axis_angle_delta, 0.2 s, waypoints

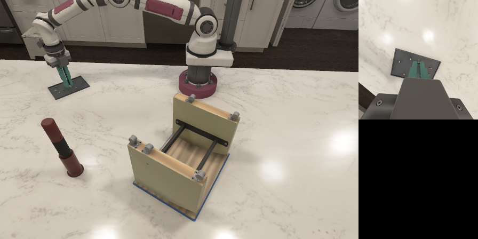R 60 -546 40, 3 1 -100, 80 -60 2, 6. Camera 796 -96 610, -69 2 -72, -1 100 4

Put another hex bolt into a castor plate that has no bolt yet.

position: 2.9 2.9 2.3; rotation: 0.34 -0.47 -0.81 11.7; gripper: 0.0
